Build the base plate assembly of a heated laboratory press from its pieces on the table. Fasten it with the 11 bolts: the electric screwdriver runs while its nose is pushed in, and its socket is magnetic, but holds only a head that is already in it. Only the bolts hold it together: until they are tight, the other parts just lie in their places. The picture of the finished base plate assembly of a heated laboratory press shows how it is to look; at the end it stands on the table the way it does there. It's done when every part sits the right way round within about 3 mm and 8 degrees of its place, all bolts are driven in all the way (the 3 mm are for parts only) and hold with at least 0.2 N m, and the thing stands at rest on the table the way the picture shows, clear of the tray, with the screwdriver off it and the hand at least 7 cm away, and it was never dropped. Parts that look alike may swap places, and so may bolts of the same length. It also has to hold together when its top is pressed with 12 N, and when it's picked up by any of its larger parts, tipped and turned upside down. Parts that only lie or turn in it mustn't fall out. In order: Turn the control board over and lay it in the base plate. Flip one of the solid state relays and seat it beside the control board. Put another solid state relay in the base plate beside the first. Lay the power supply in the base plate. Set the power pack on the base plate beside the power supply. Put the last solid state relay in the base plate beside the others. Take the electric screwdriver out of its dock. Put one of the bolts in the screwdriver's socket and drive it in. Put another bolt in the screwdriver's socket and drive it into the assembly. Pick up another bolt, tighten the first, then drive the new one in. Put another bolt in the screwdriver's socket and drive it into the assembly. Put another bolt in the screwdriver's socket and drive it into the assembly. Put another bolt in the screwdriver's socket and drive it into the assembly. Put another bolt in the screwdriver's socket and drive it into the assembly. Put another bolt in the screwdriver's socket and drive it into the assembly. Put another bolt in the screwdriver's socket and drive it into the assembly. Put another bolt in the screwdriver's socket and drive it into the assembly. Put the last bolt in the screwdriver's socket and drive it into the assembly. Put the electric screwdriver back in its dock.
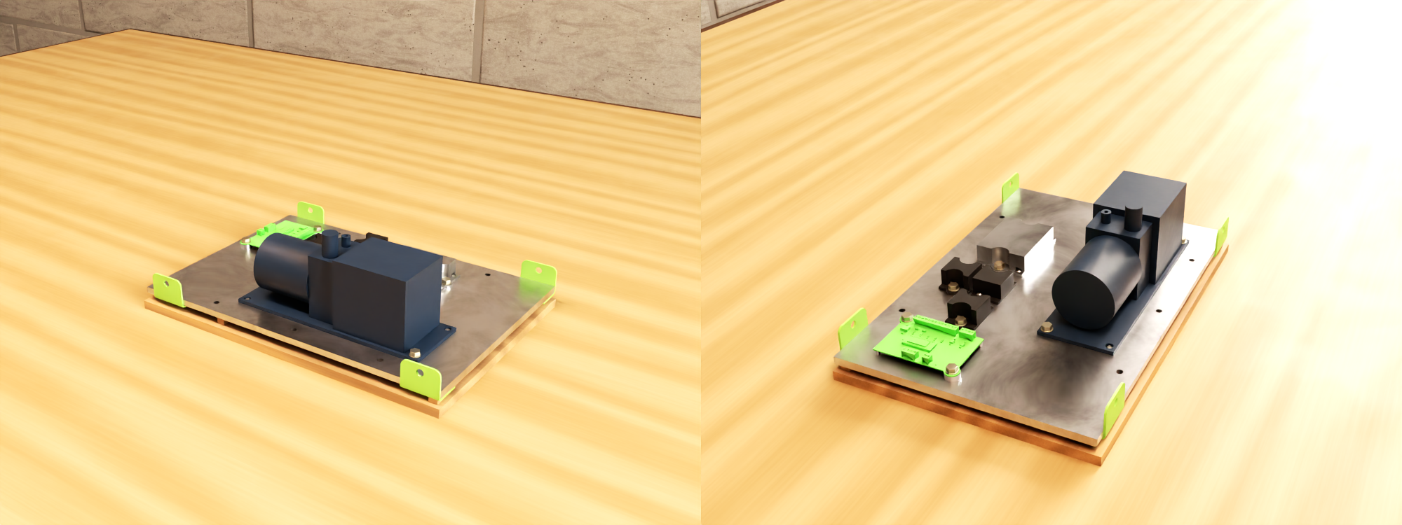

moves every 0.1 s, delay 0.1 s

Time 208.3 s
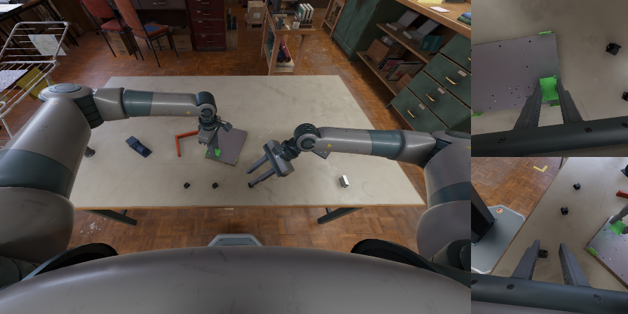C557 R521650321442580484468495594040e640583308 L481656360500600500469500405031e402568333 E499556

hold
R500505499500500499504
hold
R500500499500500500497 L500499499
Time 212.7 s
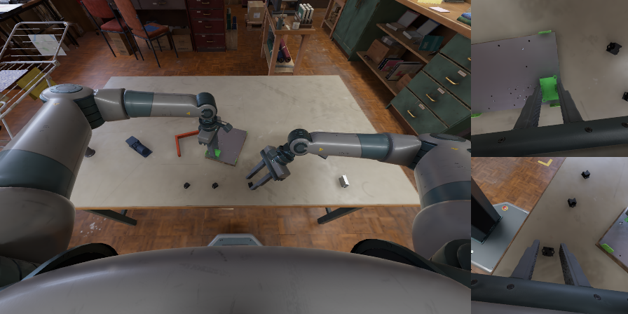C556 R521658320445581481468500595042e638587309 L480657360500600500469500405031e402568333 E499556

R499509499 L500505499
R499505499500500499500 L499503499
R499502499 L499502499
R500501499500500499497 L499502498
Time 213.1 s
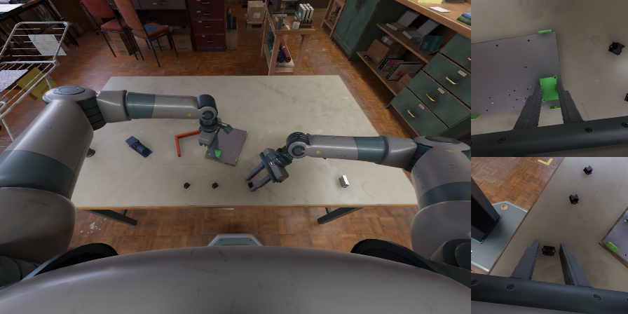C557 R521661320445582481468500595042e637589308 L480658360500600500469500405031e403569333 E499556

R500501499500500500496
R500500499500500500497
R500500499 L500500499
R500500499501500500497 L500501499
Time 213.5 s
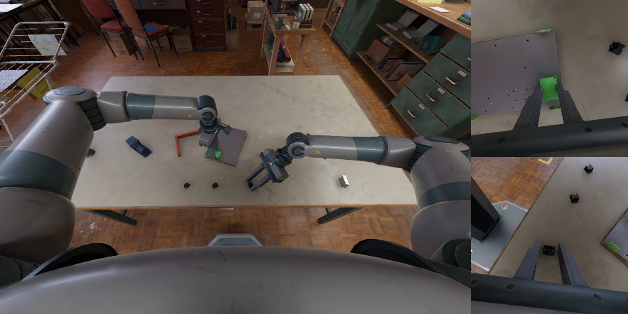C557 R521661320446582481468500595036e637589308 L480659360500600500469500405031e403570333 E499556

hold
R499500498500500500497 L499501500
Re499497503
R499499499500500500497
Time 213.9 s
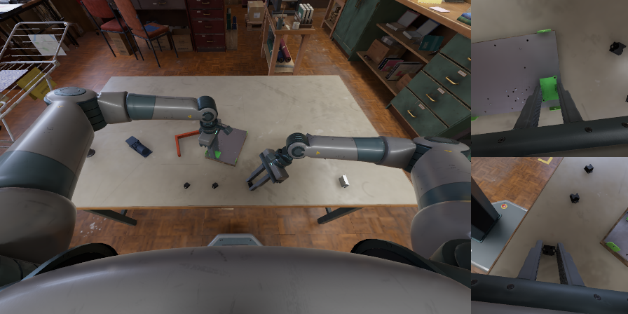C557 R521662320445582481468500595030e637589308 L480660360500600500469500405031e403570333 E499556

hold
hold
hold
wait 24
L499500499501501500514
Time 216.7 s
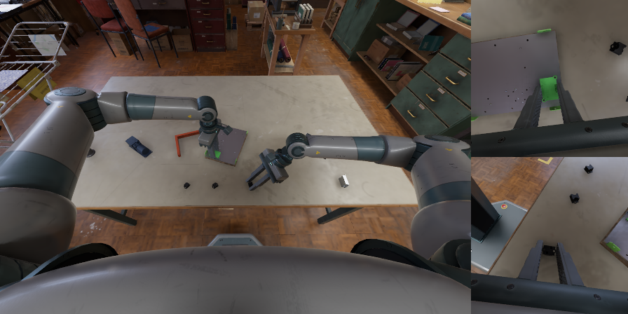C556 R521661320445582481468500595028e637588309 L480660360500600500469499405031e403570333 E499556

L499500499501501500508
L500500499501500500497
L500499499500500500500
L500499499500500500497
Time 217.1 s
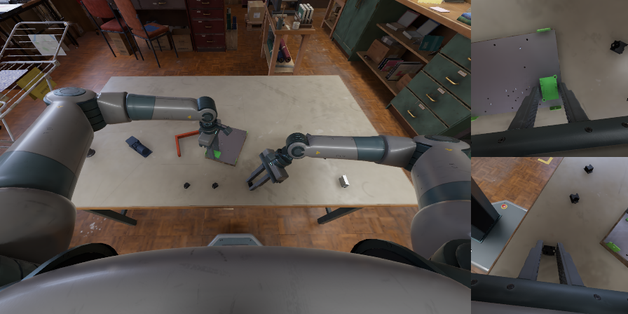C557 R521661320445582481468500595028e637588309 L480660360500600500468500405042e403570333 E499556

hold
L500499499
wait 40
R500499499 L500498499
R500492499 L500491499500501499500
R500482499500501500500 L501481499499504498503
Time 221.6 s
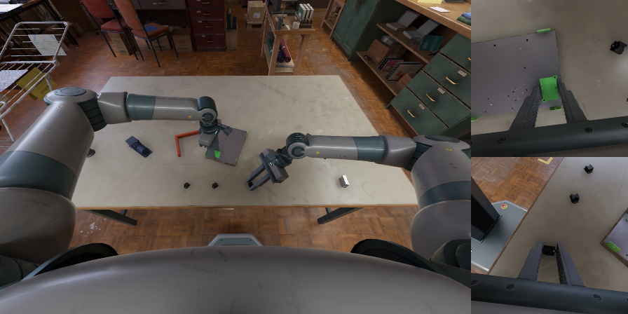C557 R521661320445582481468500595028e637588309 L480660360500600500468500405039e403570333 E499556

R499468500498504500500 L501471499498509495500
R497459502496508501500 L502464499498514492497
R495460505493513502500 L503462500498517489500
R493467506490517503500 L505463501498519487500
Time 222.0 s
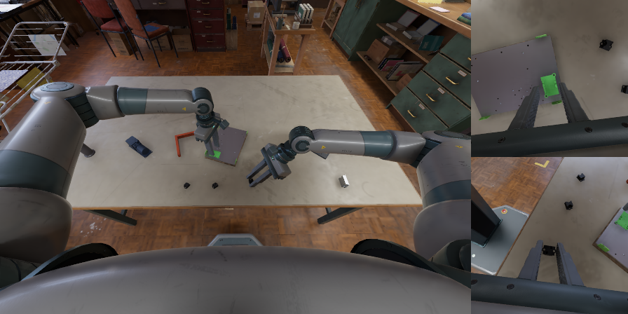C557 R521651320444581482473502596028e638585309 L481650360506600498458501409042e400567332 E499556

R493477507488520503500 L505465501498520486508
R492483508487521504500 L505466501498521486500
R493488508487520504500 L504466501499520486500
R494490508487520504500e504501495 L504466500500520485497
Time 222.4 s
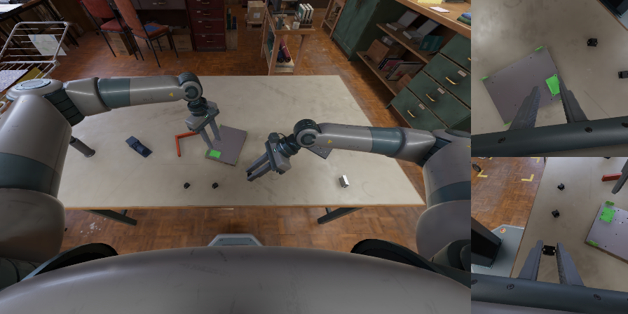C557 R518643323438577485495515599028e640583308 L483639361520598493438507422040e393563329 E499556

R494491508487520505500 L504467500501520485500
R494491508486520505500 L504467500502520485497
R493492508486519505500 L505467500503519485500
R493492508485518505500 L505467501504519485500
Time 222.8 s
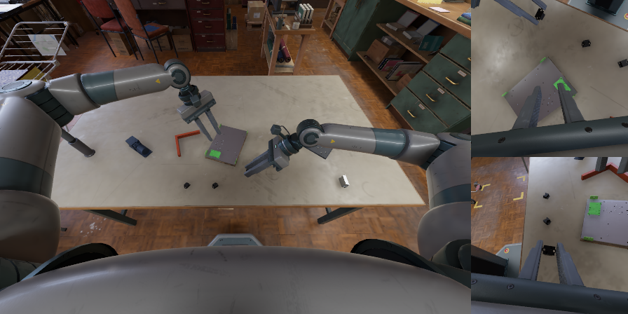C556 R517640326431571489517531594028e642583306 L484627361535593488424520438034e388562326 E499556

R493492508485518505500 L504467501504518484500e491500494
R494491508485518506500 L503466500504518484500
R494491508484518506500 L503465500505518484500
R494491508484517506500 L504464500506518484503
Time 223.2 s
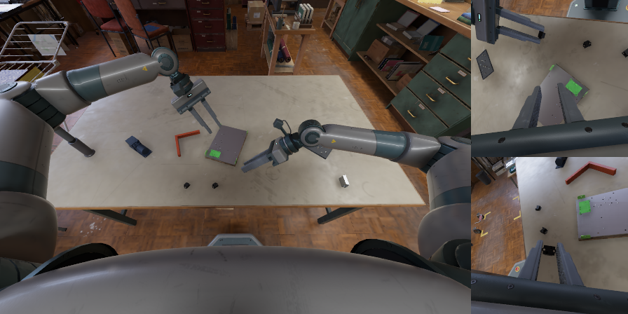C557 R514638329424565492533548581028e643585304 L486616362548586484418537457034e384562324 E499556

R494491509483517506500 L505465500507517483500
R494491509483516506500 L506467500507516483497
R494491508483516506500e500502498 L508473499507515484500
R493491508483516507500 L510478498507513486497
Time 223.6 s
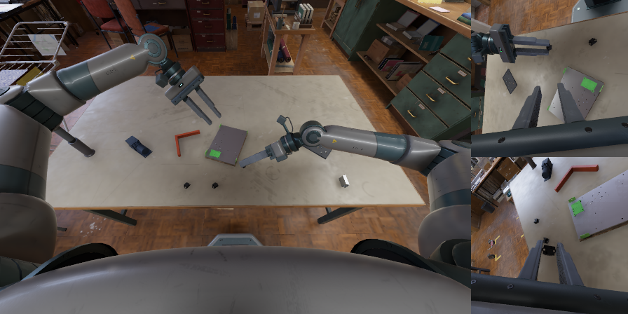C556 R512635332419558495543566562028e644586302 L487605362560577480420556477034e382563322 E499556

R494491508482515507500 L512489496505509489500
R494492508482515507500 L513497495504506493500
R494491508481514507500 L510501495502503496500
R493491508481513507500
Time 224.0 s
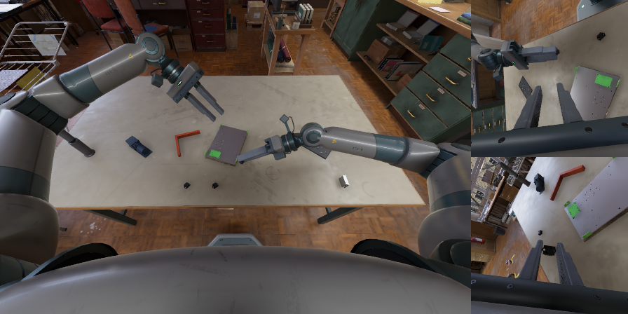C556 R510632335414551498546580538028e644588301 L491601361566571477426566489031e382567322 E499556

R493491508481513507500
R494491508481513508500
R495491508481512508500
R495491507480512508500
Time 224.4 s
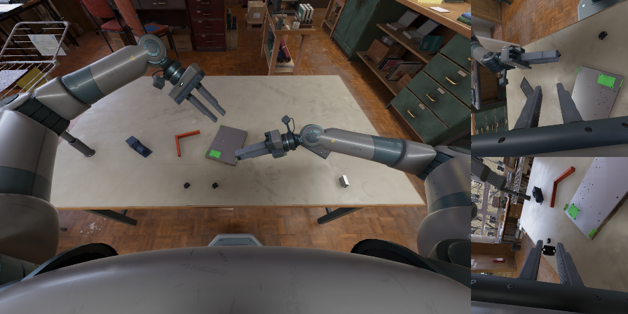C557 R508630338410543501543589512028e644590300 L492602361567571477426567490031e383567322 E499556

R495490507480511508500
R495490507480511508500
R494490508480510508500
R494490507479509509500
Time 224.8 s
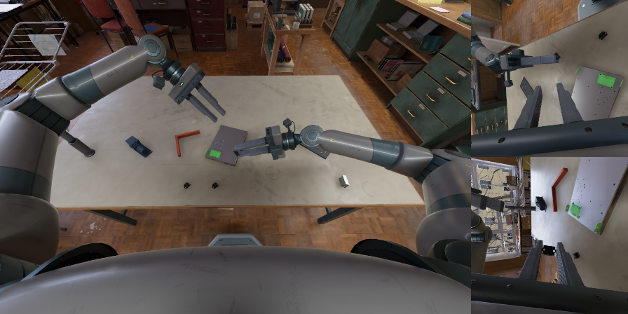C557 R507627341406535503534593485028e644592299 L492602361567571477426567490031e383568322 E499556

R494490508479509509500
R494491507479509509500
R494491507479508509500
R494491507479507509500
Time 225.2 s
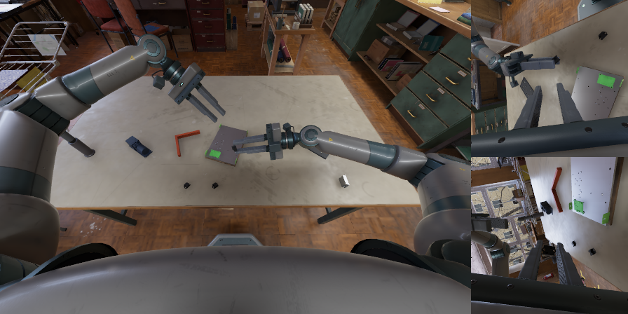C557 R505624343404528505524589462028e643595298 L492602361567571477426567490031e383568322 E499556

R495490508479507509500
R495490509479507509500
R495490508478506509500
R494491508478505510500
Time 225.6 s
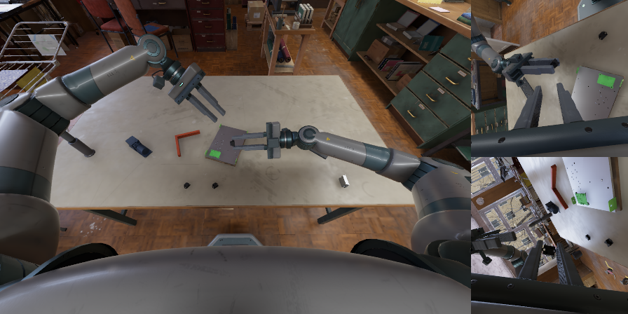C557 R503621347402518508509577437028e641599297 L492602361567571477426567490031e383567322 E499556

R495491508478504510500
R495492508478504510500
R495491508478504510500
R495490508478503510500
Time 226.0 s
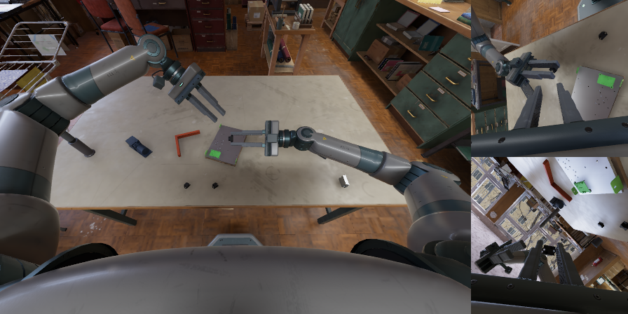C557 R501618350401509509498558419028e638603297 L492602361567571477426567490031e383567322 E499556

R495489508478503510500
R495490508478502510500
R495491507478502510500
R495491506478501511500
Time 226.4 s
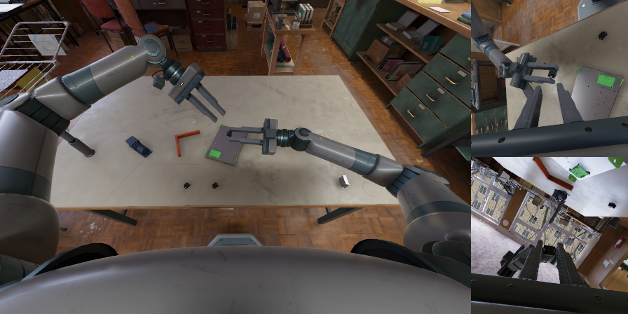C557 R500615353401500511490534407028e636607296 L492602361567571477426567490031e383567322 E499556

R496490507479500511500
R496490507479500511500
R496490507478499511500
R496491507478498510500
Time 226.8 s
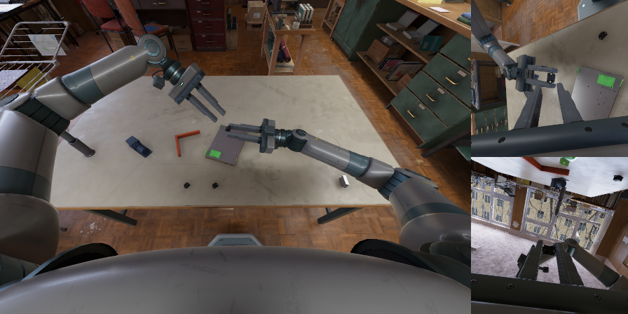C556 R498612356401491512487508401028e632612296 L492602361567571477426567490031e383567322 E499556

R496491507480498510500
R496492507482498509500
R496494504486499507500
R498495502490499505500
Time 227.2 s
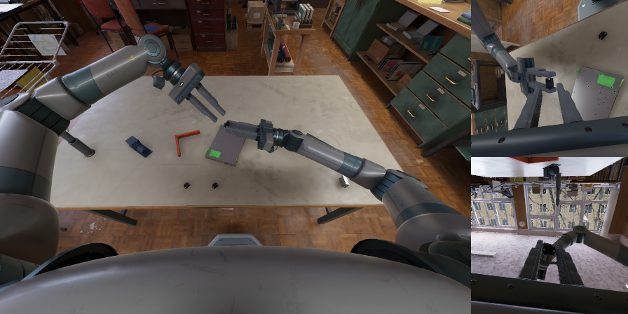C557 R497610358402483513490483402028e629615296 L492602361567571477426567490031e383567322 E499556

R499497501
hold
hold
hold
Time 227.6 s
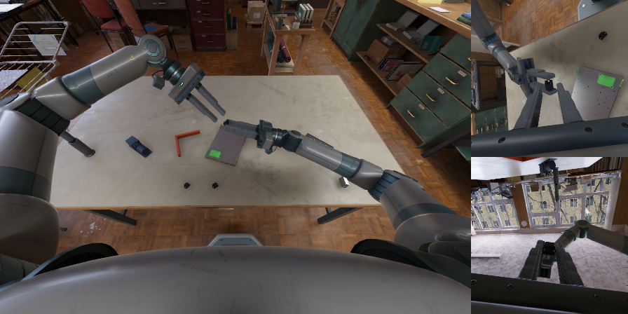C556 R497609359403480514491476403028e628616296 L492602361567571477426567490031e383567322 E499556

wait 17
L501500499
L505503499
L508507498
L510509497
L510509496
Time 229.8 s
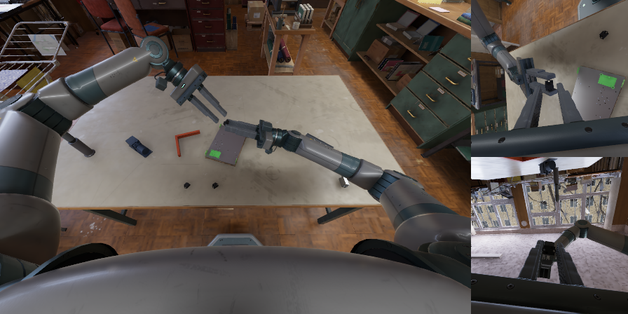C556 R497609359403480514491477403028e628616297 L494603361567571477426567490031e384568322 E499556

L509508496
L507507496
hold
L503502498
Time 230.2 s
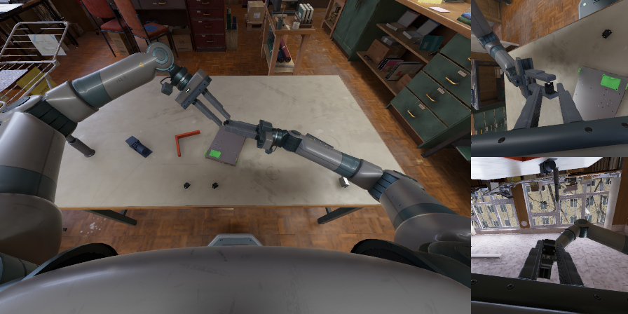C557 R497609359403480514491477403028e628616296 L496606360567571477426567490031e385570323 E499556

hold
L501500499500500500497
L500500499500500500496
L500500499500500500497
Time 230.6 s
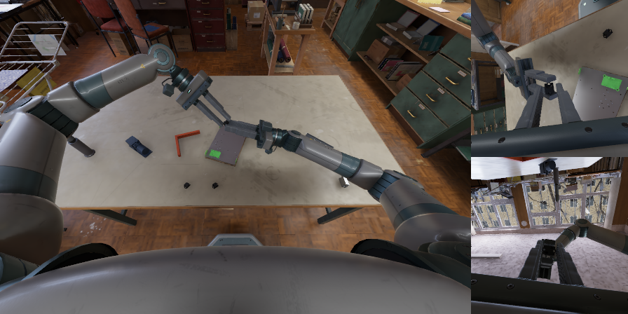C557 R497609359403480514491477403028e628616296 L497607360567571477426567490027e385570323 E499556

hold
L500499498500500500497
hold
L500499499500500500497
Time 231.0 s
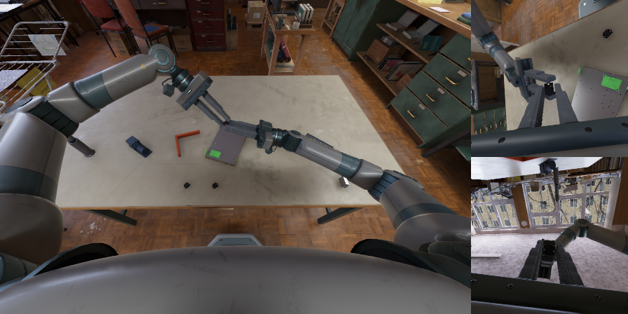C557 R497609359403480514491477403028e628616296 L497607360567571477426567490022e386571323 E499556

L500499499
L500499499500500500497
hold
hold
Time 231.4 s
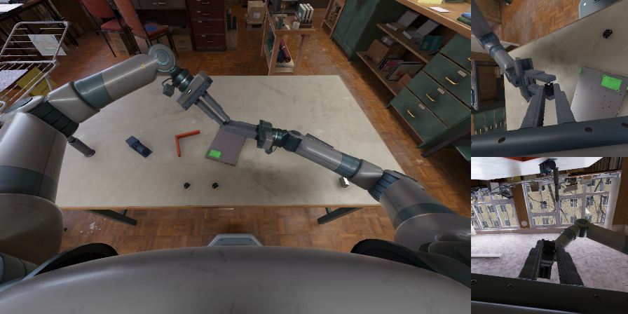C557 R497609359403480514491477403028e628616296 L497607360567571477426567490018e386571323 E499556

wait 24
R500499499500500500513
hold
hold
hold
L501499499
hold
